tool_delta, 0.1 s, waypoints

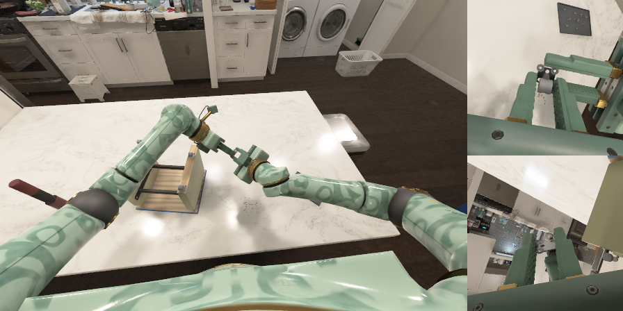R 10 474 369, -47 43 77, -57 52 -64, 22. L -13 461 370, 68 73 1, 47 -42 -77, 20. Base. Camera 679, 0 79 61, 100 0 0

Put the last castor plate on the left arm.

R501499501500500500479 L500500499500500500480 B500499500
